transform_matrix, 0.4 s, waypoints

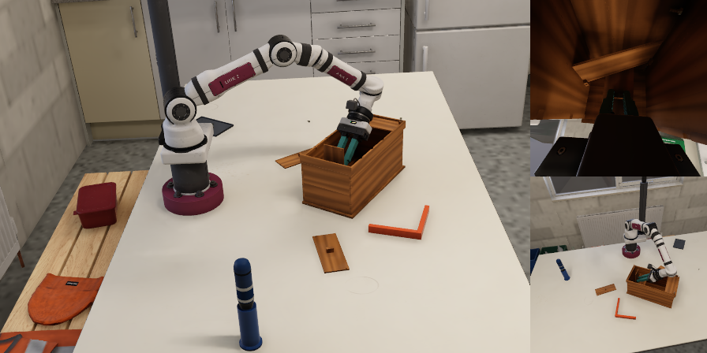R 407 -28 101, -42 -63 -66, 84 -55 -1, 17. Camera 363 -1603 975, -8 87 -49, 100 5 -8
matrix: 0.353 0.838 -0.417 0.407 0.552 -0.546 -0.630 -0.028 -0.756 -0.008 -0.655 0.101; gripper: 0.017

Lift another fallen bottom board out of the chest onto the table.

matrix: 0.352 0.838 -0.416 0.409 0.553 -0.545 -0.630 -0.024 -0.755 -0.008 -0.656 0.102; gripper: 0.008
